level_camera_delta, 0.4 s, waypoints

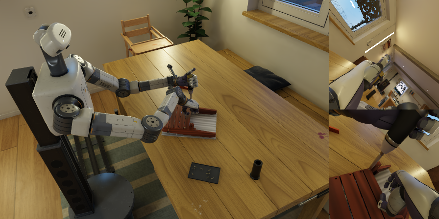R 90 969 1134, 0 100 0, 92 0 38, 7, tips 18 31 107, 18 63 107, 7 43 74, -10 40 66, -21 39 59. L 88 765 1169, 2 -25 -97, -95 29 -9, 0, tips 67 -95 79, 22 -50 87, 5 -45 83, -11 -42 79, -29 -46 75. Base. Camera 1037, -4 63 78, 100 7 0

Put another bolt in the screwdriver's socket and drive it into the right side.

R500500500500500500501t500500500i500500500m500500500r500500499l500500500 L499502499501500500500t498499501i500501496m500501495r500500497l500500498 B500500500
